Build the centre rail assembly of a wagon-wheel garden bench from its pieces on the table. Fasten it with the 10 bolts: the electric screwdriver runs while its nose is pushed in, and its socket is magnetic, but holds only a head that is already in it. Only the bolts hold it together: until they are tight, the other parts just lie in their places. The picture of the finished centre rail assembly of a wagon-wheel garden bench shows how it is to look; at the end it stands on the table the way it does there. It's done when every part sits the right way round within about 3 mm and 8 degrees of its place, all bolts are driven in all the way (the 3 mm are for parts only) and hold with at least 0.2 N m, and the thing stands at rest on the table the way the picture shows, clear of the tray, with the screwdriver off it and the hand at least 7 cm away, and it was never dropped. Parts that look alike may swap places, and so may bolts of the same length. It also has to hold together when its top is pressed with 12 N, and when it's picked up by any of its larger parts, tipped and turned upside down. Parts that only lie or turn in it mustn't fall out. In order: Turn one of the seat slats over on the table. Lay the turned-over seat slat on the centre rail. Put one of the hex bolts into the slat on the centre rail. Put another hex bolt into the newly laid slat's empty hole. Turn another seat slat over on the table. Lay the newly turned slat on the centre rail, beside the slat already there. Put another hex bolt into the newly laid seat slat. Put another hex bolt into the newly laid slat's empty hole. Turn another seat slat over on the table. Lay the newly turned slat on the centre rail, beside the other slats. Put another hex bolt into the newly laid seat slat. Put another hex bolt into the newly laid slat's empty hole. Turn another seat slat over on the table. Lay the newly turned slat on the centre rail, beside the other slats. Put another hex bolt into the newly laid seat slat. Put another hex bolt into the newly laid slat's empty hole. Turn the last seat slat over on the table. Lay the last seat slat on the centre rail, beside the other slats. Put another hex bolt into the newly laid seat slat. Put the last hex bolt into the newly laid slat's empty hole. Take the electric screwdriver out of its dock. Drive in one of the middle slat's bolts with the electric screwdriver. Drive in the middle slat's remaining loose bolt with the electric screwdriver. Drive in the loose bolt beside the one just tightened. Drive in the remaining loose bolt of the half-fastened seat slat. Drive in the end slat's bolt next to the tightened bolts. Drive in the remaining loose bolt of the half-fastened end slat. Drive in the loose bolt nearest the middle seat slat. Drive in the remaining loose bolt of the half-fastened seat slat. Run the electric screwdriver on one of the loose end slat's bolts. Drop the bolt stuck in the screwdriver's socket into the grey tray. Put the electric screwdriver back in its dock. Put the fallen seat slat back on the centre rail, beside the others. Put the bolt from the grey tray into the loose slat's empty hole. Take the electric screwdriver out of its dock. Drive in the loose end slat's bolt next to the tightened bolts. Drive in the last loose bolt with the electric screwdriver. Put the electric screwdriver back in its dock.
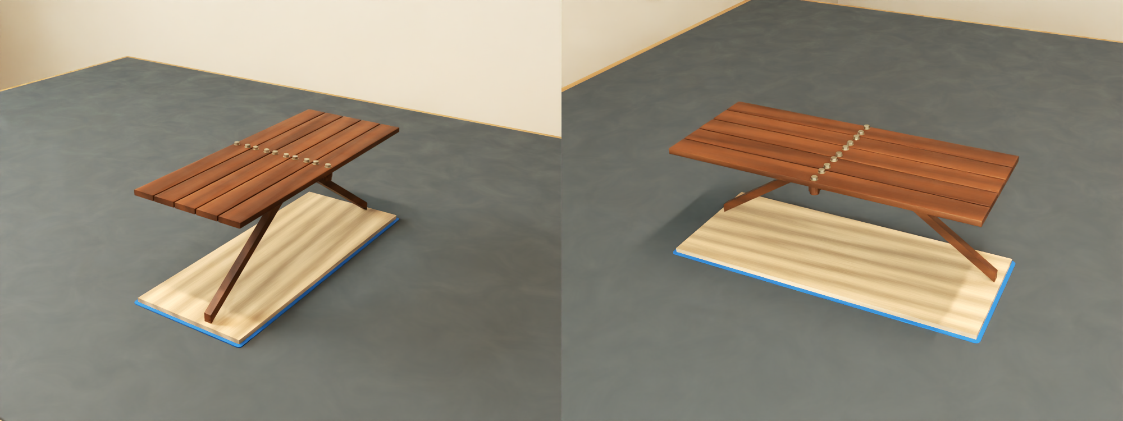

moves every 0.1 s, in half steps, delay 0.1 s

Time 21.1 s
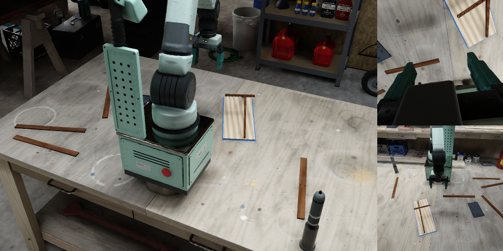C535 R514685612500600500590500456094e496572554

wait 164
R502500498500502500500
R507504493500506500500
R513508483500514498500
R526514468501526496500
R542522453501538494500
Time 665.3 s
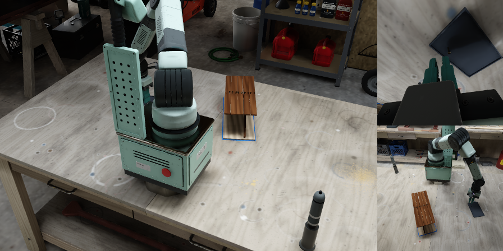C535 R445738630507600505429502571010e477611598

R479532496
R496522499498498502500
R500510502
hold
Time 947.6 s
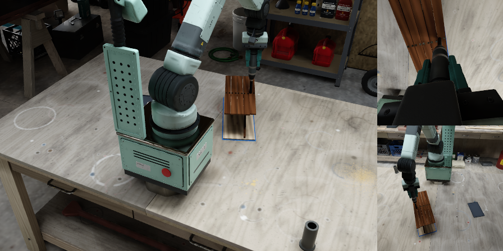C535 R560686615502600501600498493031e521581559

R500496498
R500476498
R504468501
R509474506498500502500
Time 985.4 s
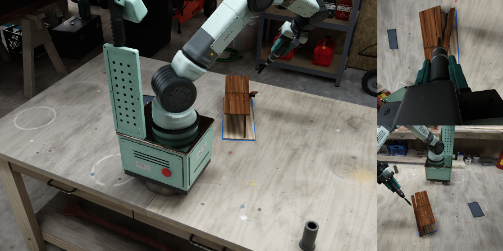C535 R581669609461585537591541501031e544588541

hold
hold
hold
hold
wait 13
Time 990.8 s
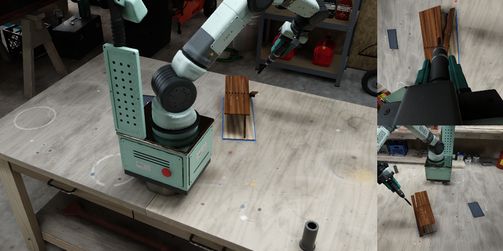C535 R581669609461585537591541501031e544588541

hold
hold
hold
hold
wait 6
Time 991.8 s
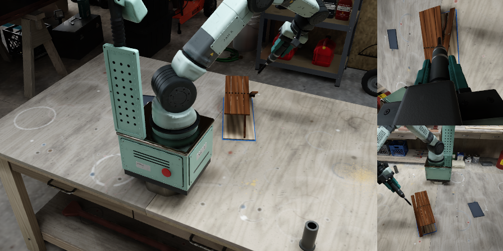C535 R581669609461585537591541501031e544588541

hold
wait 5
R494500501
R485502505500502502500
R466508513501504506500
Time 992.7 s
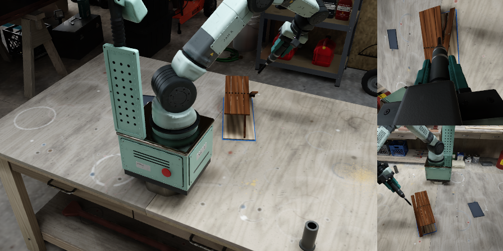C535 R581669609461585537591541501031e543588541

R447516521500508510500
R429524532502510512500
R414530539503512514500
R404536541503512514500
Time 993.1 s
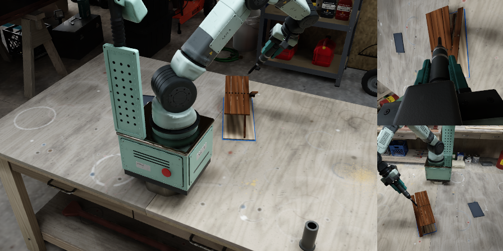C535 R570672613459582539588546496031e541586542

R402536540505514513500
R400538538505514513500
R401538536504514511500
R398538539506514511500
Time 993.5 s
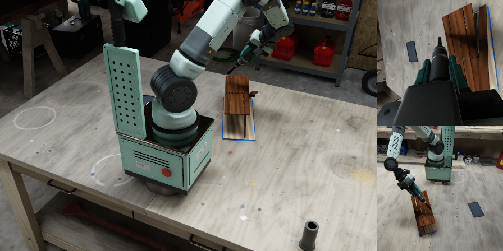C535 R550680621455577546583555489031e537584544

R398536539508514509500
R397536537508514509500
R395534535506514509500
R398534528504510507500
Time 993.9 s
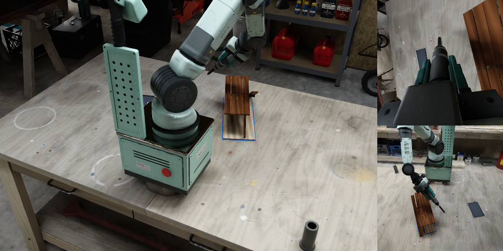C535 R529689629456572554578560483031e537585546

R401532526502506508500
R398532522500498508500
R390532522496490509500
R388534522490482510500
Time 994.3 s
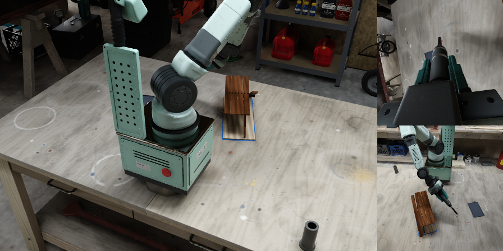C535 R504697635454569556574565481031e543594554

R390538522486474511500
R388540520482464510500
R393538515478458511500
R396538510473454509500
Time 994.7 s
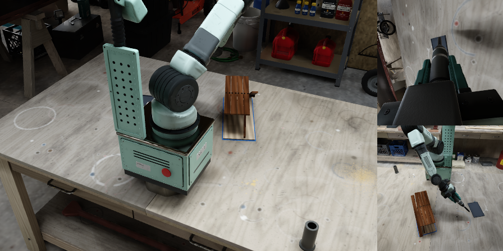C535 R484704639441570540572568487031e534598569

R408542508475456507500
R430546508482466503500
R451550510488478502500
R475542507494490501500
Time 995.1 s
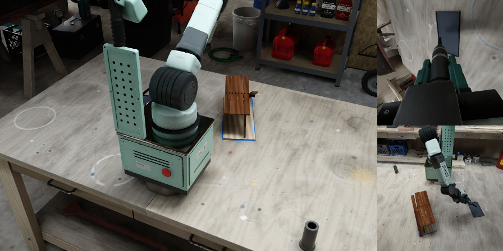C535 R465713641430571507571570497031e517607588

R493528504498496502500
R502512502
hold
R500498500500500500500
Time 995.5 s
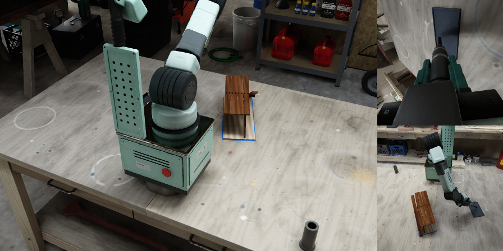C535 R462720642429571502571571499031e516613593

hold
hold
hold
hold
hold
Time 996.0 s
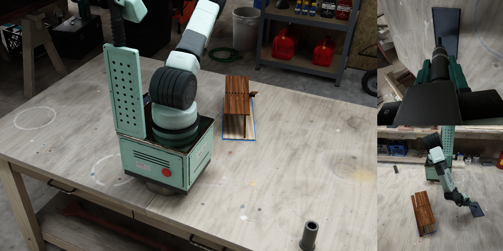C535 R462720642430571502571570499031e516613593

hold
hold
hold
hold
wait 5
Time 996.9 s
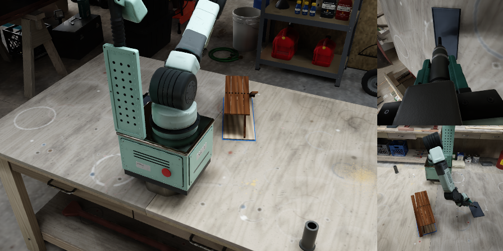C535 R462720642430571502571570499031e516613593

hold
hold
hold
hold
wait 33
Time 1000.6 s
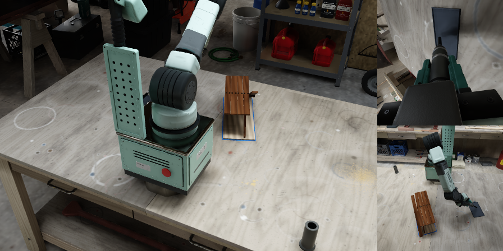C535 R462720642430571502571570499031e516613593

hold
hold
hold
hold
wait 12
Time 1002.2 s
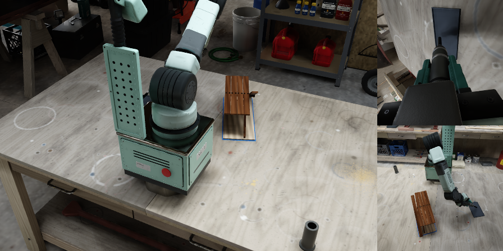C535 R462720642430571502571570499031e516613593

hold
R502500502
R504502501
R505502503
R507502503
R506504501
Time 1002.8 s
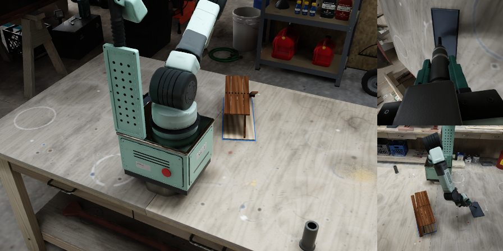C535 R463721642430571502571570499031e516614593

R506504499
R504504499
R504502501
hold
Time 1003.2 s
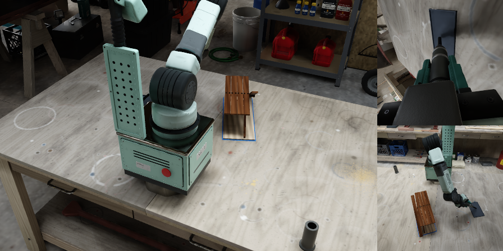C535 R464722642430571502571570499031e517615593

R502500500
R502500500
R502502502
hold
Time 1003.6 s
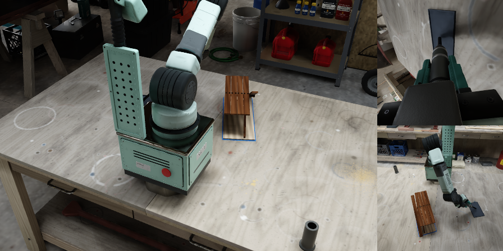C535 R464722642430571502571570499031e517615593

R502502500
hold
R504500499
R504500501
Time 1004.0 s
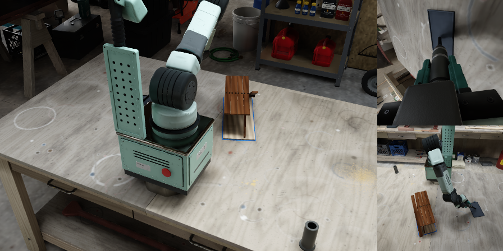C535 R465722642429571502571571499031e517616594

R504502501
R504504501
hold
R504504499
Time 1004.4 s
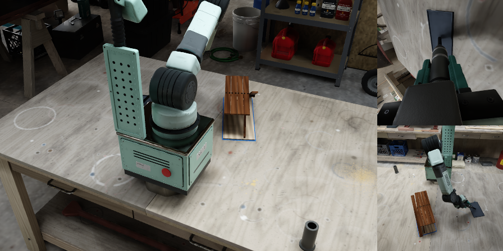C535 R465723643429570502570571499031e518616594

R504504499500500498500
hold
R500502500
R502502500
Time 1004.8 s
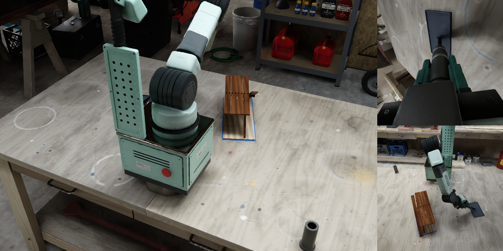C535 R466724642430571501571570499031e517617594

hold
R504502497
R502500498
R502500500
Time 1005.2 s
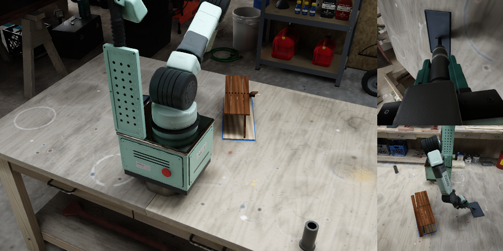C535 R466724642429571502571571499031e518617594

hold
hold
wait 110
R504498499
R511494502
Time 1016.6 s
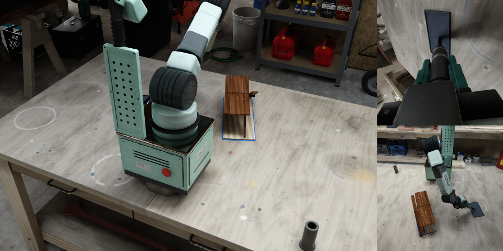C535 R467724642429571501571571499031e518617594

R517482503
R523464502
R526442495
R524420487498500500500
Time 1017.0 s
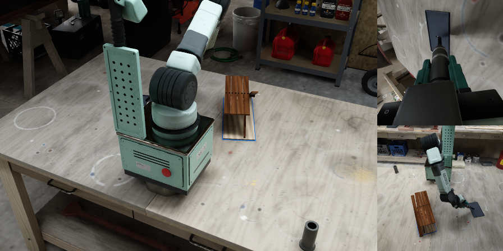C535 R471718642430571501571570499031e519612591

R530408476496498501500
R548424452492498502500e501438453
R566442432488498502500
R576460420486496503500
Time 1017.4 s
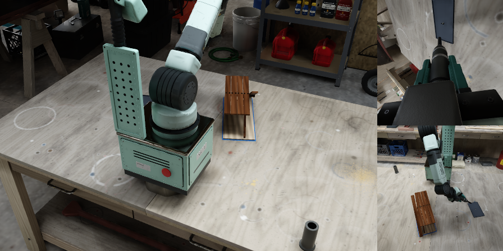C535 R480702633430571497571570496031e519599581

R579468415486496503500
R578472411487496505500
R578472411487496505500
R578480411486496503500
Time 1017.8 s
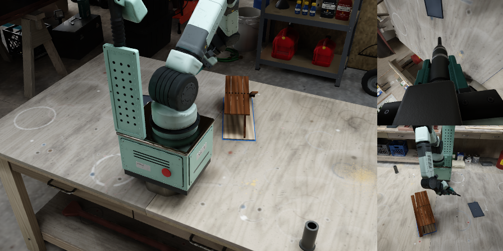C535 R494696618428569490570571492031e524594574

R580484409486496501500
R576484412486496501500
R574482412488496500500
R570482411488496500500
